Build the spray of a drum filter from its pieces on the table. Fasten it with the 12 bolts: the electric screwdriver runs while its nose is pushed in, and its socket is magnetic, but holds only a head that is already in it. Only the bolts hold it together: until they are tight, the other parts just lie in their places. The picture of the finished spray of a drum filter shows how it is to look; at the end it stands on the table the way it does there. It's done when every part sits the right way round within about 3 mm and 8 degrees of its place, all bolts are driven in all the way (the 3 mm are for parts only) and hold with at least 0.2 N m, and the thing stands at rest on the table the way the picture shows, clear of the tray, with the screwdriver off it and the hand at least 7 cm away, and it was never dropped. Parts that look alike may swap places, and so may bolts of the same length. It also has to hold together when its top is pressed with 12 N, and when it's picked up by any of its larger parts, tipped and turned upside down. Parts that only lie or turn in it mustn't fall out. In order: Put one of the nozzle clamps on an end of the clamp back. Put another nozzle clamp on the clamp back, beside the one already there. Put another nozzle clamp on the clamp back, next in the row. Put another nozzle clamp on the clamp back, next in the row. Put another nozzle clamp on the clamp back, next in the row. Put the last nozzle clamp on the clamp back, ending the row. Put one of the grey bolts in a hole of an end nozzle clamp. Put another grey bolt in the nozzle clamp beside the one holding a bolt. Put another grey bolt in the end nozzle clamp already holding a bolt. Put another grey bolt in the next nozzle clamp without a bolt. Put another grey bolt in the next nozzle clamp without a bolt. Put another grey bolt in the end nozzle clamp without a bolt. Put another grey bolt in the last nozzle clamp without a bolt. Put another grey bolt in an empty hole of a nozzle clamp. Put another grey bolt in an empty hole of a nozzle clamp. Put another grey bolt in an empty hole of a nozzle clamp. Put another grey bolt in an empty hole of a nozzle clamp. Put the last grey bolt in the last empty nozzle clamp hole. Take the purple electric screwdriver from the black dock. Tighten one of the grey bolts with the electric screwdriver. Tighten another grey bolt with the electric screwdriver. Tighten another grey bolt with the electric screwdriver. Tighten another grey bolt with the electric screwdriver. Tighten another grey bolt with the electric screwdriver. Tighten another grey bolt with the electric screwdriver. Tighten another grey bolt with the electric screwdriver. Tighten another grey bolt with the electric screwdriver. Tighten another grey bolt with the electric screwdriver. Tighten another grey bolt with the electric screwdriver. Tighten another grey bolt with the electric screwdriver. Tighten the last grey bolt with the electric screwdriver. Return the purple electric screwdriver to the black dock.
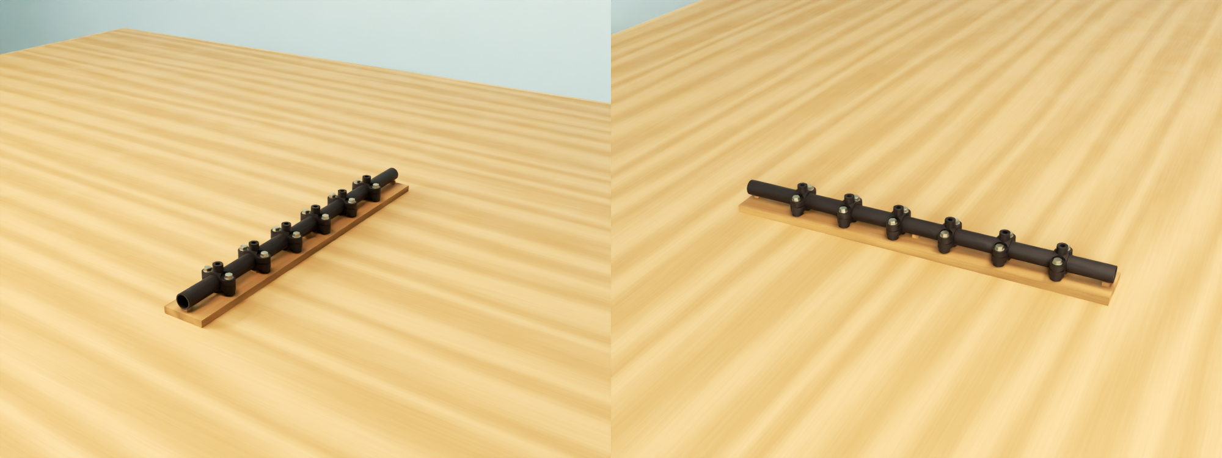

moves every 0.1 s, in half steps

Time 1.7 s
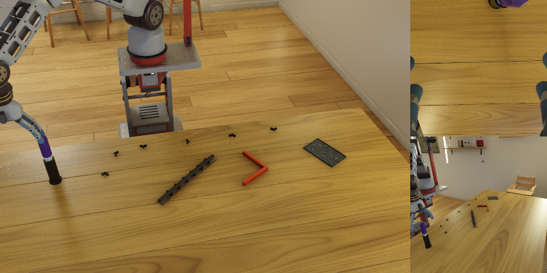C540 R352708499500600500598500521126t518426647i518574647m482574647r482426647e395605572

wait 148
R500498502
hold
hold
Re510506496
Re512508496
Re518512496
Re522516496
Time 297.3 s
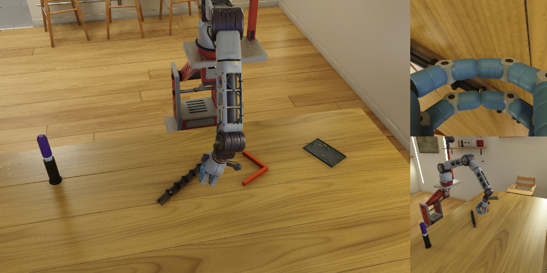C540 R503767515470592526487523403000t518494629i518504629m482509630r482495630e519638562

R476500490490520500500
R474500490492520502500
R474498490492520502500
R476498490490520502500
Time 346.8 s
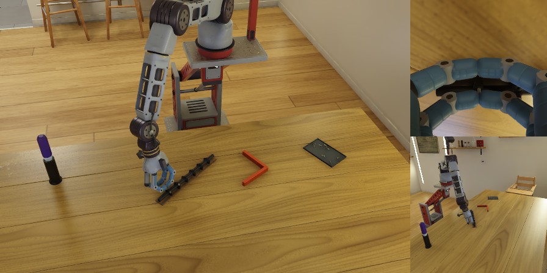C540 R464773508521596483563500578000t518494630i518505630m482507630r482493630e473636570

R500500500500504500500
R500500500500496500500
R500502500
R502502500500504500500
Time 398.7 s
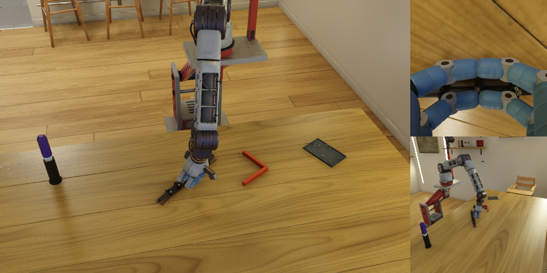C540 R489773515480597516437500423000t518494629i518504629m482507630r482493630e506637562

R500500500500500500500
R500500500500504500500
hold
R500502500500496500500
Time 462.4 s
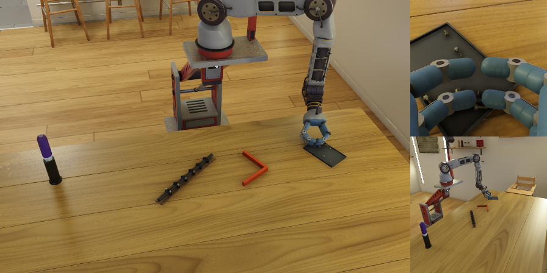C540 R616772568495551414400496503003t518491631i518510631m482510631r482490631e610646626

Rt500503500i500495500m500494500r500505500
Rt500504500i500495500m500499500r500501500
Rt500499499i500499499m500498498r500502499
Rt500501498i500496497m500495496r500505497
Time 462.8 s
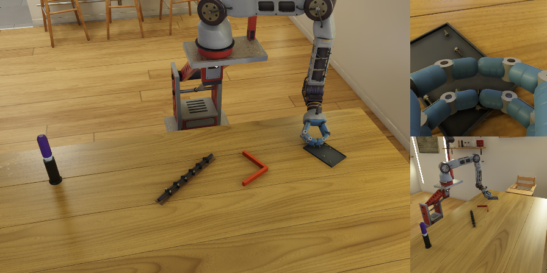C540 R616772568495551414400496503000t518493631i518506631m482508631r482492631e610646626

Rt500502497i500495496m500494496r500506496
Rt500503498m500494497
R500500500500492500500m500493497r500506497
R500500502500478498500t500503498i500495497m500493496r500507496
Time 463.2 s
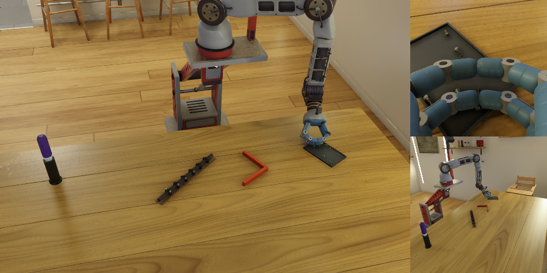C540 R616772568496551414400496502000t518493629i518505630m482507630r482493630e610646625

R500500502502466498500t500504499i500494497m500492496r500508496
R502500504502462496500t500504498i500493496m500491495r500509495
R504500502502462496500
R504500504500462496500
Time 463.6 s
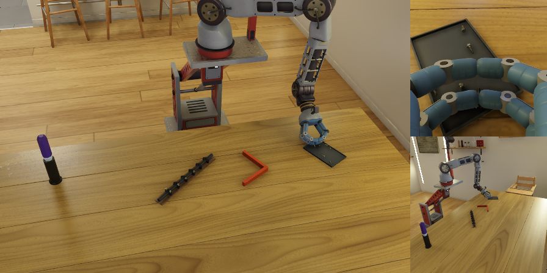C540 R617772569518552417403498478000t518493630i518505630m482506631r482493631e608645621

R504500502500462498500
R504502502500460498500
R504500500502460496500
R502500502502460496500
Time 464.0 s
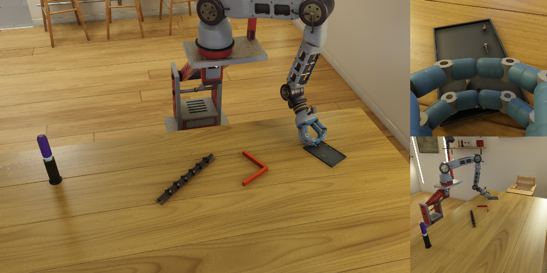C540 R619772569540552425412499453000t518493630i518505630m482506631r482493631e603645611

R502500502502470498500t500503498i500495497m500493495r500507495
R502500500500484498500t500500499i500499498m500497497r500503497
Rt500497500i500504500m500502499r500498499
Rt500496501i500505501m500504500r500497500
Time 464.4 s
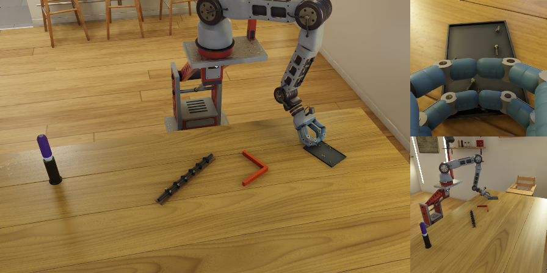C540 R620772570551552431419501441000t518492629i518506629m482507630r482492630e599646605

Rm500505501r500496501
Rm500503501r500498501
Rt500497500i500504500m500504500r500497500
Rt500497500i500504500r500496500
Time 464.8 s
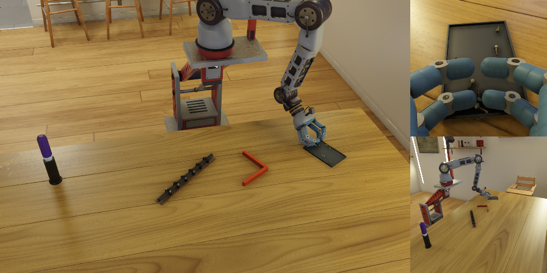C540 R620772570551551431419501441006t518489630i518510630m482511631r482489631e599646605

Rm500503500r500497500
hold
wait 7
R500502498
hold
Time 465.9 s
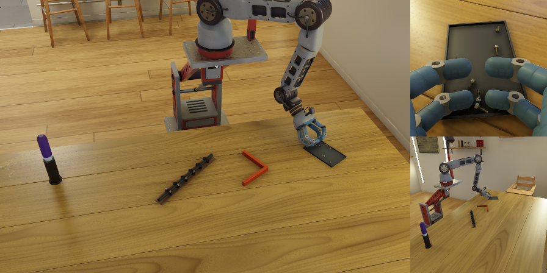C540 R620772570551551431419501441011t518486630i518514630m482514630r482486631e599646605

hold
R502502500
R502504500
R500504500
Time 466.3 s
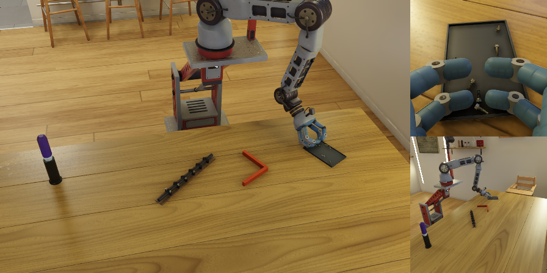C540 R620773570551551431419501441011t518486630i518514630m482514630r482486630e599646605

R500504500
hold
R500500500
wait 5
Rr500499500
hold
hold
Rr500499501
hold
hold
hold
R500502500
R500504500t500504500i500496500m500496500r500504500
Rt500505500i500495500m500495500r500505500
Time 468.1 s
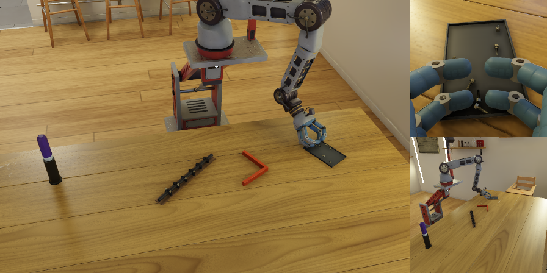C540 R620773569551551431419501441010t518487630i518513630m482514630r482487631e599647605

Rr500505500
Rt500504500i500495500m500495500r500505500
Rt500503500i500495500m500495500r500505500
Rt500503500i500495500m500501500r500501500
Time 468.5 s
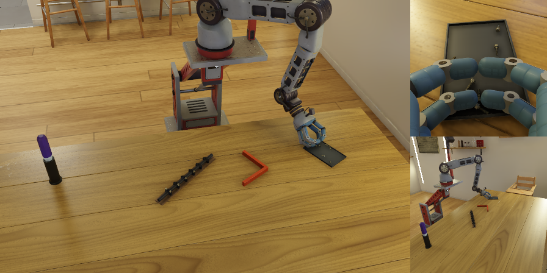C540 R620773569551551431419501441000t518493631i518507631m482509631r482491631e599647605

Rt500499499i500499499m500499499r500502499
Rt500501498i500497497m500496497r500505497
Rt500503497i500494495m500492496r500507496
Rt500505497i500493495m500491495r500508495
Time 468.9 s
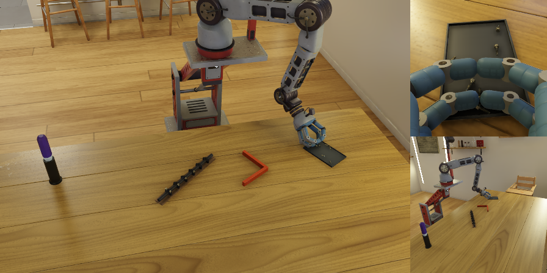C540 R620773569551551431419501441000t518493629i518505629m482509630r482493630e599647605

Rt500502499i500496498m500495498r500505498
Ri500497499r500504499
Rr500504498
R498500500t500502499i500496498
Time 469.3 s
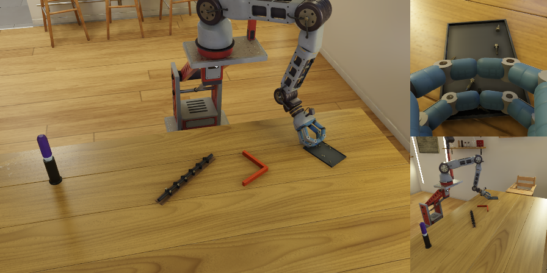C540 R620773569551551431419501441000t518493629i518505630m482508630r482494630e599647605

R498498500t500503498m500495497r500505497
R500496500i500495497m500494497r500506497
Rt500504498i500494496m500493496r500506496
R500496498
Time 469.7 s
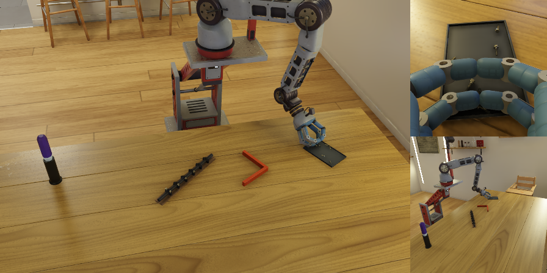C540 R620772570551551431419501441000t518493629i518505629m482508630r482494630e599646605

hold
R500498500
hold
hold
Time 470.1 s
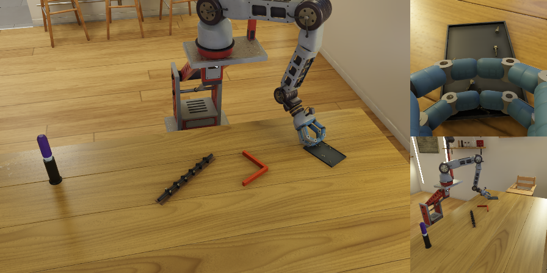C540 R620772569551551431419501441000t518493629i518505629m482508630r482493630e599646605

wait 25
R500498500t500505497i500492495m500491495r500509495
R498494498t500509494i500487491m500485490r500514490
R496490496502502500500i500485490m500484489r500516489
R486486492506506500500t500509494
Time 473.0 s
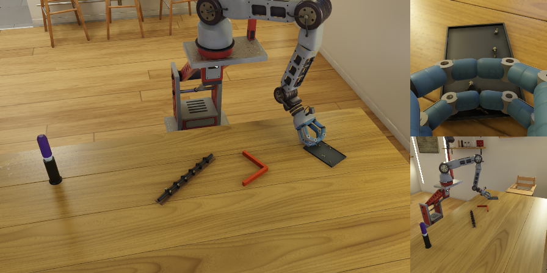C540 R620771569551552431419501441000t518494629i518505629m482507630r482493630e599645605

R476484490508510502500
R462484483512516502500
R452484479516522500500
R442488475518526500500
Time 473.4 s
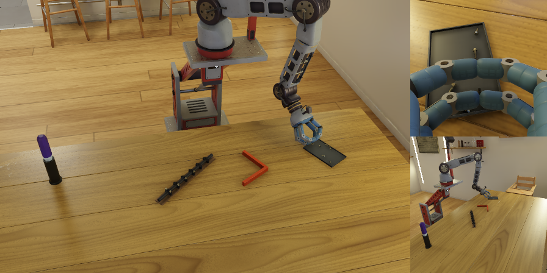C540 R612768566543558431413505450000t518494629i518505629m482508630r482493630e595638602

R440490475518526500500
R440494475518526498500
R440494473518528498500
R442494473516528498500
